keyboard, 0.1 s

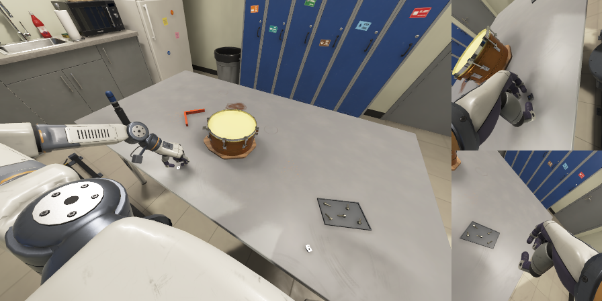R 511 290 95, 2 100 0, 30 -1 95, 11, tips 17 29 107, 17 66 108, 7 43 74, -10 40 66, -21 39 60. L -212 543 401, 0 100 0, -99 0 -16, 14, tips 18 -27 107, 18 -67 108, 6 -44 74, -10 -40 66, -21 -39 59. Base. Head 32 48. Camera 553, 0 74 67, 100 0 0

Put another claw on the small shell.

L> f1 i1 e1
